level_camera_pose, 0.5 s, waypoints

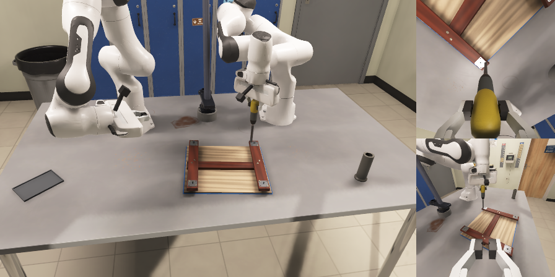R -200 526 925, 87 14 47, 48 0 -88, 8. L 201 601 1166, 1 100 1, -70 0 72, 34. Camera 1576, 1 55 84, 100 -2 0
R450631481587514547548500412008 L550650541501600501430500572034

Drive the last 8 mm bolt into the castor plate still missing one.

R450631481587514547548500412009 L550651542501600501430500572000
